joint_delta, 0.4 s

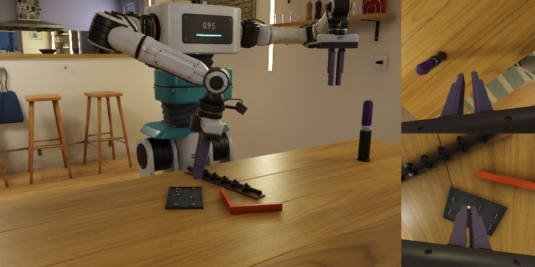R joints 86 35 -111 90 -87 78 -15, 429 -214 67, -20 -10 -97, 93 -35 -15, 6. L joints 76 82 -59 116 -84 106 4, 359 399 287, 0 0 -100, -50 -87 0, 15. Torso joints 401. Base. Camera 1261 -707 379, -84 51 -20, 52 86 0

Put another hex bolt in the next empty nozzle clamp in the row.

R473619542621504382422494 L500500500501499500501500 B500500500
